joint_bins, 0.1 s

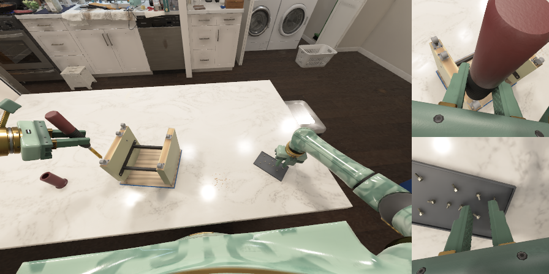R joints 19 47 -31 84 77 -94 63, 404 -403 37, 1 0 -100, -31 -95 0, 22. L joints -8 68 13 114 121 -66 -24, 430 340 320, 48 -63 -61, -80 -61 0, 29. Torso joints 410. Base. Camera 117 -8 680, 60 -6 -79, -11 -99 0

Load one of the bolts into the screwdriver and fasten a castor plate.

128 128 128 128 128 128 128 50 128 127 127 127 128 128 127 0 128 128 128 128
